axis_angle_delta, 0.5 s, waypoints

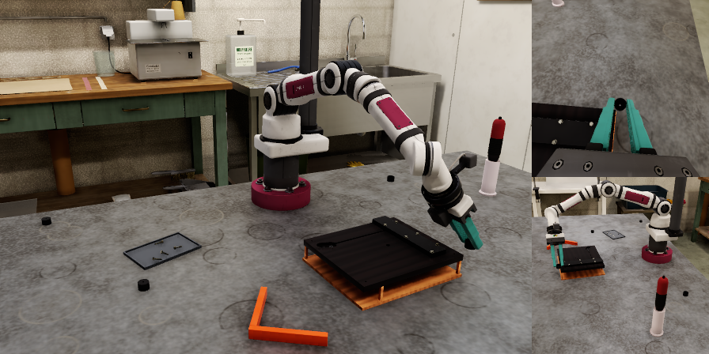R 534 174 88, -5 61 -79, 100 9 0, 21. Camera 1182 -538 537, -87 36 -34, 38 92 0

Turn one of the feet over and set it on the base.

position: -1.1 -1.3 -0.7; gripper: 1.0
